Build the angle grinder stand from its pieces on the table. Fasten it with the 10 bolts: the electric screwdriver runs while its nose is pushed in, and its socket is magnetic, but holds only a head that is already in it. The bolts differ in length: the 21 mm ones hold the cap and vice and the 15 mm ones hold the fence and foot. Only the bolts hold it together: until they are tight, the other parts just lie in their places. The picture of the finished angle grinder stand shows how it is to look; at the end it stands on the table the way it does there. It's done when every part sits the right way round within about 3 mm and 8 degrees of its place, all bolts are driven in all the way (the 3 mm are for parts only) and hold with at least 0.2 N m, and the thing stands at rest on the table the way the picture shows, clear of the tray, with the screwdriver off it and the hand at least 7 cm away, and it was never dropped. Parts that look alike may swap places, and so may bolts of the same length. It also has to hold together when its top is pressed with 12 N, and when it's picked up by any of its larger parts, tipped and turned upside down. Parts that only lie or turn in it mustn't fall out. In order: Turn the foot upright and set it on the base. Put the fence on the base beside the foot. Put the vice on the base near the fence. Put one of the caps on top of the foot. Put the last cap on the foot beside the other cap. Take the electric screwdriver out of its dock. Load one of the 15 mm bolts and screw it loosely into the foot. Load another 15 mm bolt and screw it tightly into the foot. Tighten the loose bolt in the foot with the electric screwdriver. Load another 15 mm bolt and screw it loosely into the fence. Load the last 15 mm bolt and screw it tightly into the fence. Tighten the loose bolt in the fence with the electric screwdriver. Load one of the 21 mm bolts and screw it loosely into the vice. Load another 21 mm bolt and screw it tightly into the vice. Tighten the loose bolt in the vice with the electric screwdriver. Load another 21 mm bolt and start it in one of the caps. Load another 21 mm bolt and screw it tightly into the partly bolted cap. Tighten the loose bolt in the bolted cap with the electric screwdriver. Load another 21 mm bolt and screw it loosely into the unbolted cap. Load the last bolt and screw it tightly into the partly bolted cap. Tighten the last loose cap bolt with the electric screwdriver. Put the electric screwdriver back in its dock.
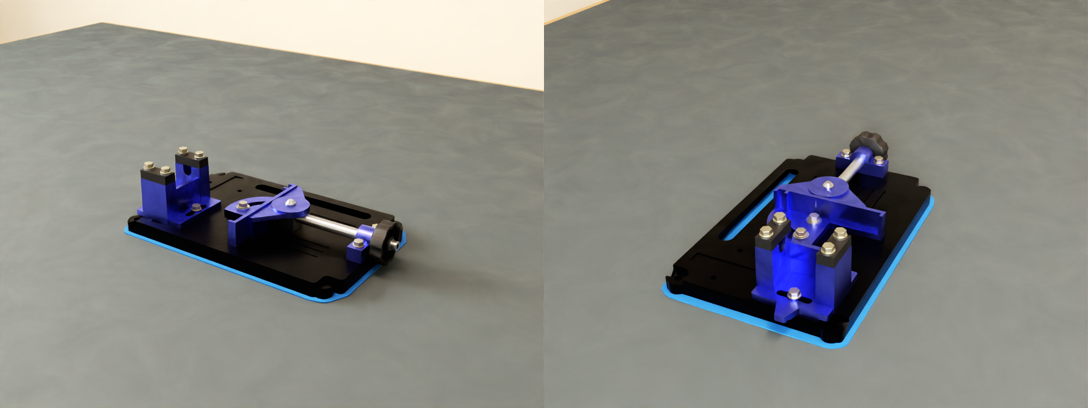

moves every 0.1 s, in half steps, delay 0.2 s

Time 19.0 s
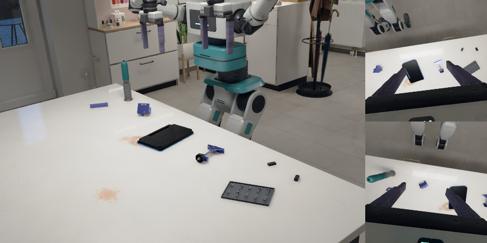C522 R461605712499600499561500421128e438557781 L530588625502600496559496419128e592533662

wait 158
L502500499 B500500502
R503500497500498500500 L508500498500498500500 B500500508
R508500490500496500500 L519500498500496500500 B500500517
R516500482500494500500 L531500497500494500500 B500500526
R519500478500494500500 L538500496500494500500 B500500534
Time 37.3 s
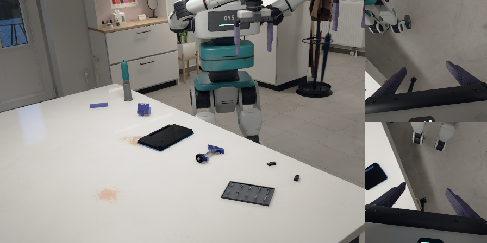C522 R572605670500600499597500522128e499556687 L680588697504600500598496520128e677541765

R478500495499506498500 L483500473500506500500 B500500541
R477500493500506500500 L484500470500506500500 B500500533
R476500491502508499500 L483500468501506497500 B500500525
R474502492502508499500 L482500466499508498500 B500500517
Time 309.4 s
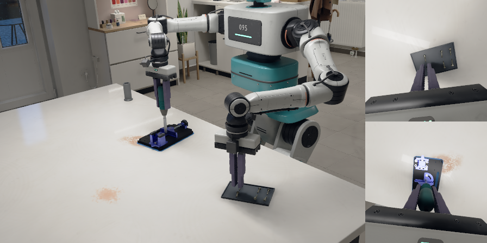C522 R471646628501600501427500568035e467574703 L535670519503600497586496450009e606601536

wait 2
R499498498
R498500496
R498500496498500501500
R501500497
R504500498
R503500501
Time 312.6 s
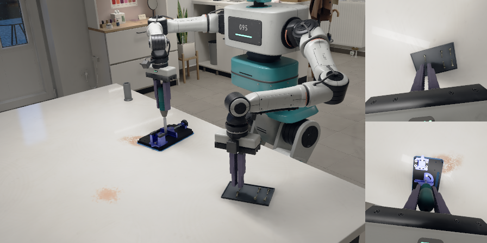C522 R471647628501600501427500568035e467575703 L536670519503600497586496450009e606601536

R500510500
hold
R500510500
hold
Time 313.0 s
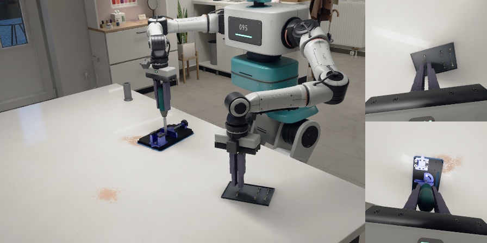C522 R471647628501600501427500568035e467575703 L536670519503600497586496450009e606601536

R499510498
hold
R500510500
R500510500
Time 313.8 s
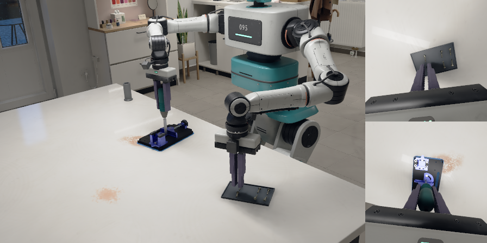C522 R471648628501600501427500568035e467575703 L536670519503600497586496450009e606601536

R500510500
hold
hold
hold
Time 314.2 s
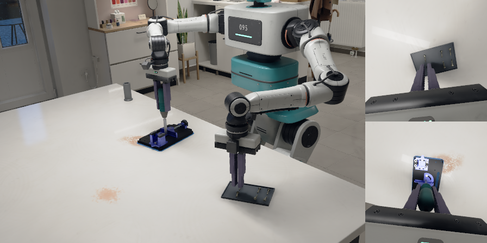C522 R471648628501600501427500568035e467575703 L536670519503600497586496450009e606601536

hold
hold
R499506498e501540502
R499492498
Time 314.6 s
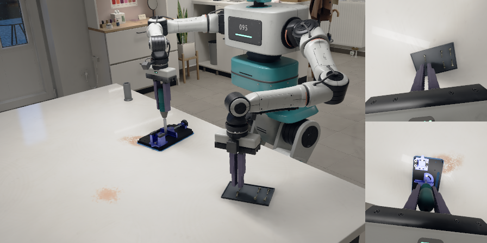C522 R471648628501600501427500568035e467575703 L536670519503600497586496450009e606601536

R498482496
R491478491
R485476483
R484488481
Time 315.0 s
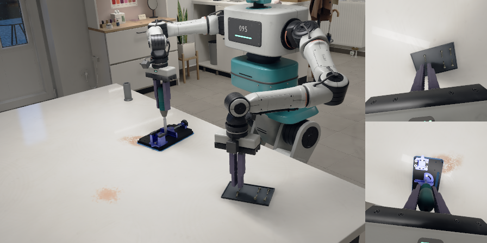C522 R471646628501600501427500568035e467579703 L535670519503600497586496450009e606601535

R485496483
R491498491
hold
hold
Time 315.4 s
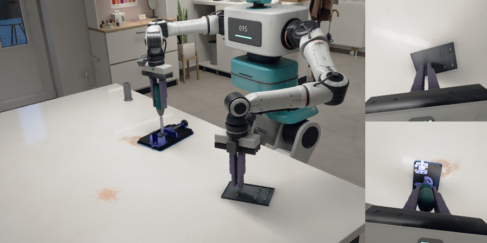C522 R468644624501600500427500568035e468578699 L535670519503600497586496450009e606601535

hold
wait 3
R500500500502500499500
R500504500
R501504502
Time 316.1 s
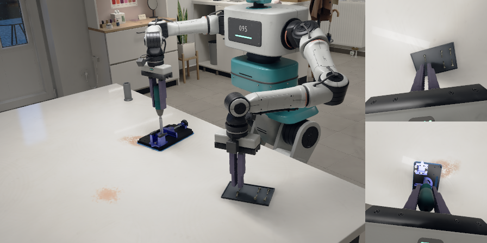C522 R468644624501600500427500568035e468578699 L535670519503600497586496450009e606601535

R501504502
R500504500
R500504500
R500504500
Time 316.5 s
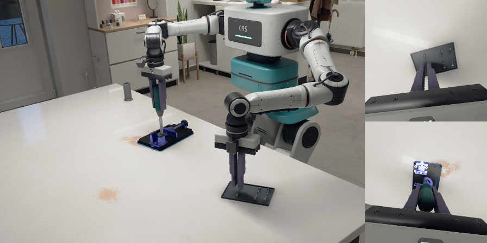C522 R468645624501600501427500568035e468578699 L535670519503600497586496450009e606601535

R500498500
hold
hold
hold
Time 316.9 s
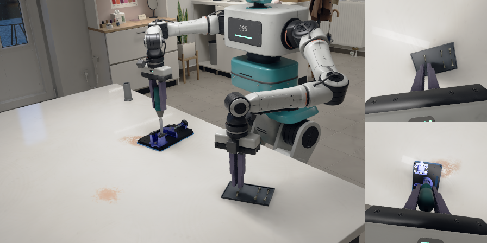C522 R468645624501600501427500568035e468579699 L535670519503600497586496450009e606601535

hold
hold
hold
hold
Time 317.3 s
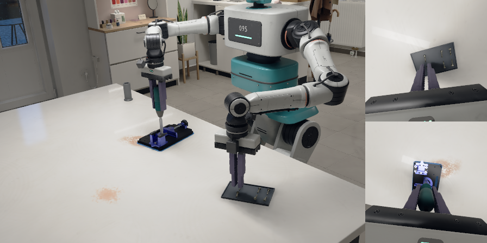C522 R468645624501600501427500568035e468579699 L535670519503600497586496450009e606601535

R501500497
hold
R499500498
R499502498
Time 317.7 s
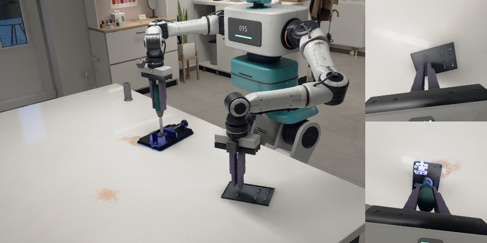C522 R468645623501600501427500568035e468579699 L535670519503600497586496450009e606601535

R500504500
R501508502
R501512502
R501512502
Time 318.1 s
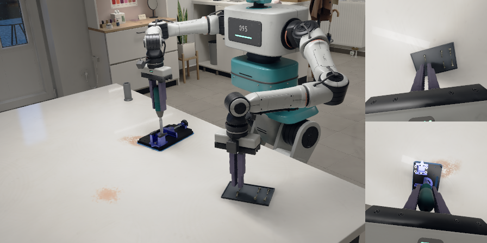C522 R468645623501600501427500568035e468579698 L535670519503600497586496450009e606601535

hold
R500506500
hold
hold
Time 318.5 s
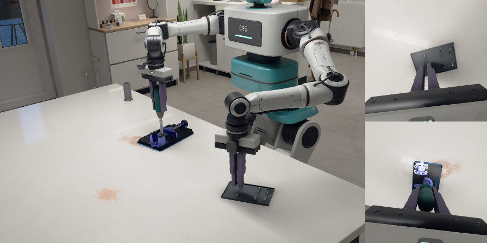C522 R468646624500600501427500568035e468579699 L536670519503600497586496450009e606601535

hold
R500506500
R500508500
hold
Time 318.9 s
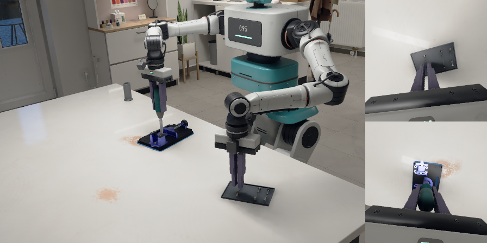C522 R468647624501600501427500568035e468579698 L536670519503600497586496450009e606601535

R500508500
hold
R500508500
hold
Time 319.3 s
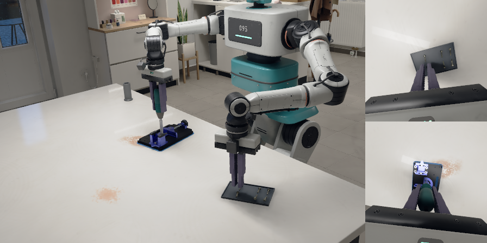C522 R468647624501600501427500568035e468579698 L536670519503600497586496450009e606601535

R500508500
hold
R500508500
hold
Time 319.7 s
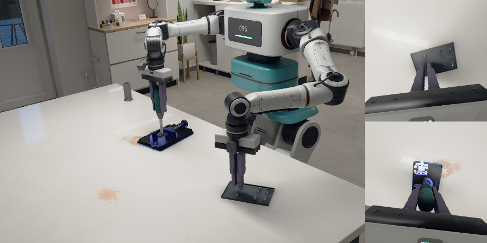C522 R468647624501600501427500568035e468580698 L536670519503600497586496450009e606601535

R500508500
hold
R500508500
hold
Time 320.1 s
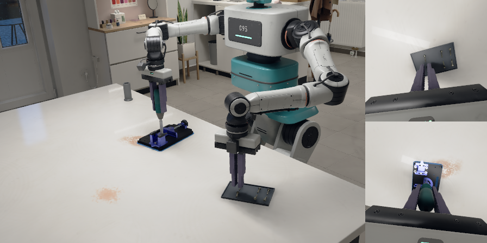C522 R468647623501600501427500568035e468580698 L536670519503600497586496450009e606601535

R500510500
hold
hold
hold
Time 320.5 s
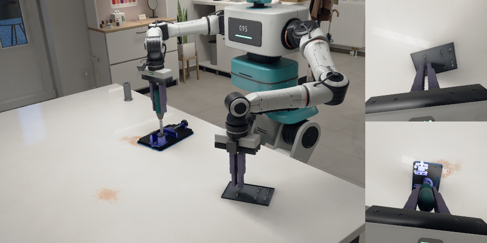C522 R468648624501600501427500568035e468580698 L536670519503600497586496450009e606601535

hold
hold
R500510500
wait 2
R500508500
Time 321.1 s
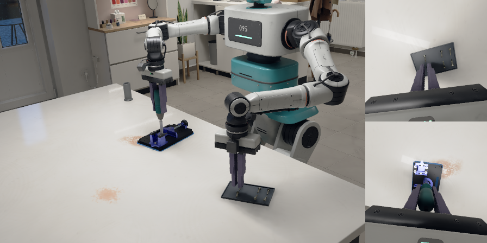C522 R468648624501600501427500568035e468580698 L536670519503600497586496450009e606601535

hold
Re502526504
hold
hold
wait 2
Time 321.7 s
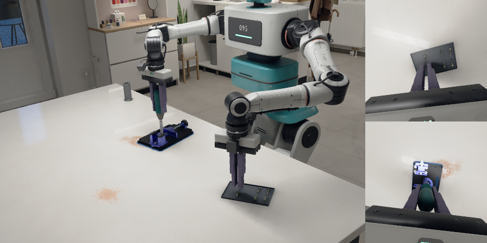C522 R468648624501600501427500568035e468583698 L536670519503600497586496450009e606601536

hold
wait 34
L501502502
L502504504
L503506505
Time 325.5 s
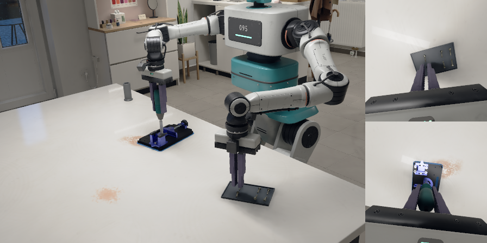C522 R468648624501600501427500568035e468583698 L536670519503600497586496450009e606601536

L503506507
L503506507
L503506507
L503508507
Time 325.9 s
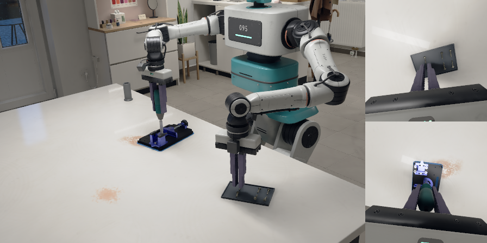C522 R468648624501600501427500568035e468583698 L536671520503600497586496450009e607601536

L503506507
L503506507
L503506505
L502508504
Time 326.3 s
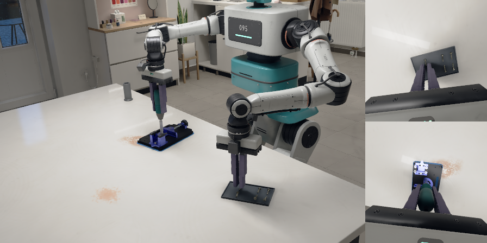C522 R468648624501600501427500568035e468583698 L537672522503600497586496450009e608602536

L501510502
L500512500
L500512500
L500510500
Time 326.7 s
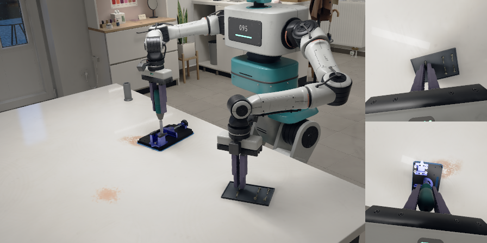C522 R468648624501600501427500568035e468583698 L538674523503600497586496450009e608602536

L500510500
L500508500
hold
hold
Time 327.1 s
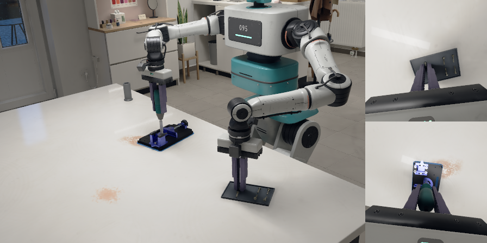C522 R468648624501600501427500568035e468583698 L538676523503600497586496450009e608603536

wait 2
L500504500500498500491
hold
L500504500500500500500
hold
R500508500
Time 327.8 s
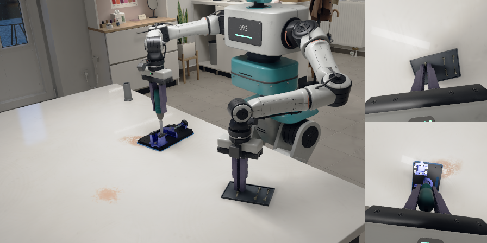C522 R468648624501600501427500568035e468583698 L538676523503600497587496450005e608603536

R500496500 L500492500
R500482500 L498476501
R500462500 L490462516506494504500
R503436501 L481456540518486509500
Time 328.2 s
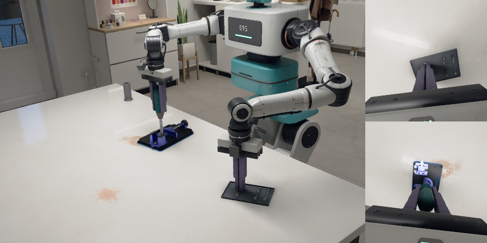C522 R468647624501600501427500568035e468582698 L538675523503600497586496450003e609603536

R510426493 L469460563531476514500
R519424484 L459466583541468518500
R533426471 L451470595548464518500
R546430461e514448458 L450466598550464517500
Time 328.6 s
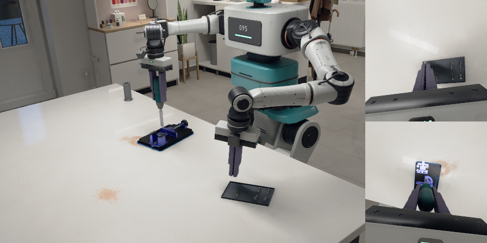C522 R469634623501600501427500568035e468577698 L532666533494599513592510463003e610601536

R556436454e519442451 L450464598553466515500
R559438451e526436451 L452462597556468512500
R557442452 L454462596557470509500
R556444454e530454451 L453462594558472506500
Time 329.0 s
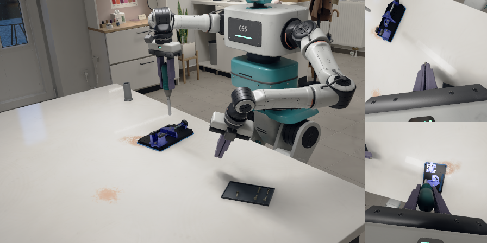C522 R480619614501600501427500568035e471567688 L521659555476586545596529496003e611605537

R550450459 L452460592560474505500
R541458465e532456465 L453460590561476503500
R532468474 L457460588560480501500
R522474481 L459458587559484499500
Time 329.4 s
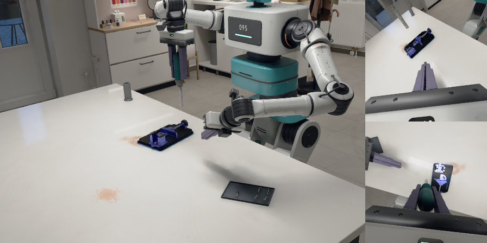C522 R491608604501600501427500568035e478556677 L511649576461558571592527529003e612611540

R513484490 L463462577552488498500
L469470563543492498500
L475476547535496499500
L483482534526498499500
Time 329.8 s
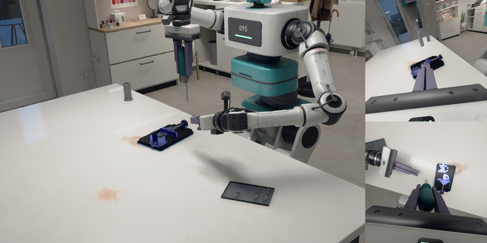C522 R495604601501600501427500568035e482551673 L502640593453526584588509547003e609622546

L490492520514498498500
L497498508504498500500
hold
hold
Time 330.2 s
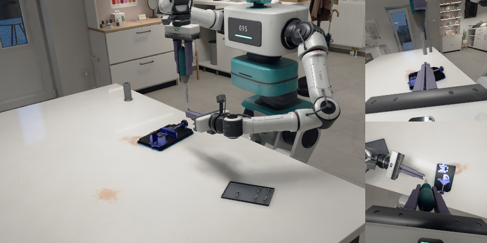C522 R495604601501600501427500568035e482551673 L498637599451513586587500549003e607628551

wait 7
R501500497
R504504489
R509510482
R509514485
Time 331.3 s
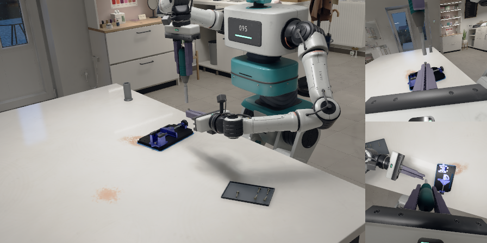C522 R495604601501600501427500568035e482551673 L499637599451513586587501549003e607628551

R505516491
R501514497
R500508500 L500498500
R500504500
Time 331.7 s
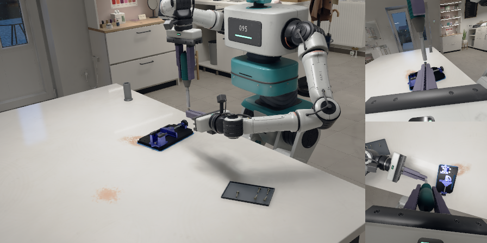C522 R497608598501600501427500568035e483553670 L499637599451513586587501549003e607628551

R500504500
hold
hold
hold
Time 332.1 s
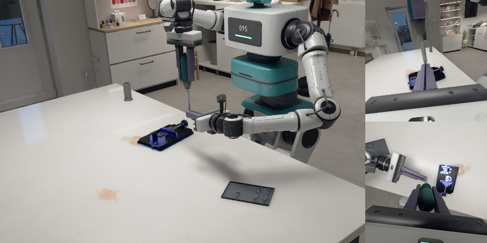C522 R497609598501600501427500568035e483553670 L499637599451513586587500549003e607628551

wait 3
R499500498
hold
R499502498
R500504500
R501506502
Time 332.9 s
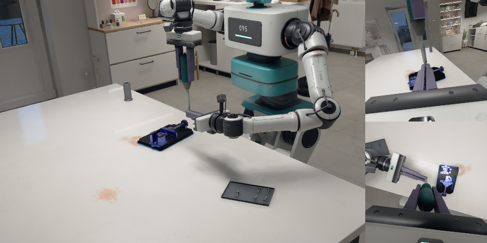C522 R497609597501600501427500568035e483553670 L499637599451513586587501549003e607628551

R501512502
R500516500
R500514500
hold
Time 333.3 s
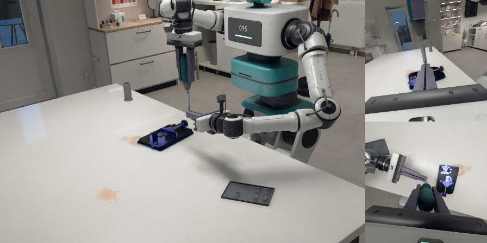C522 R497610598501600501427500568035e483554670 L499637599451514586587501549003e607628551

R500502500
R500496500
R500496500
hold
